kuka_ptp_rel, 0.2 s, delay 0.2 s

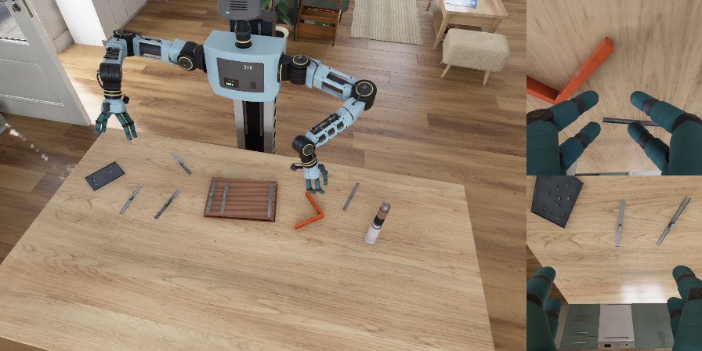R joints -4 98 18 114 91 -74 -62, 484 -394 285, 47 1 -88, 0 100 0, 112, tips 19 -66 131, 19 66 131, -19 66 131, -19 -66 131. L joints 84 76 -104 119 59 -87 39, 402 395 71, 7 39 -92, -99 17 0, 30, tips 18 23 131, 19 -23 131, -19 -22 131, -19 23 131. Torso joints 655. Base. Camera 1273 364 1166, -62 -15 -77, -22 97 -1

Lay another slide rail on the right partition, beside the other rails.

R: PTP_REL {A1 -0.05, A2 0.06, A3 0.01, A4 -0.03, A5 0.03, A6 0.06, A7 -0.01}
L: PTP_REL {A1 -1.13, A2 6.08, A3 0.65, A4 -2.27, A5 -0.15, A6 5.45, A7 -9.21}
